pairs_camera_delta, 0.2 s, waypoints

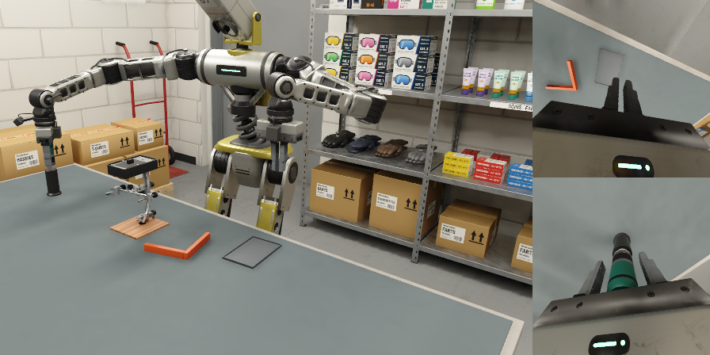R -740 -61 1560, -4 94 33, -28 -33 90, 60. L 33 -30 1193, -2 95 33, 88 17 -44, 10. Base. Camera 595, 2 -94 -33

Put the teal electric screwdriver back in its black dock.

R: position x=+0 y=-2 z=+0 rotation rx=+0.1 ry=-0.1 rz=-0.5 | L: position x=+0 y=+0 z=+0 rotation rx=-0.1 ry=-0.6 rz=+0.1 grip=+1 | base forward=+0 left=+0 turn_left=+0.0
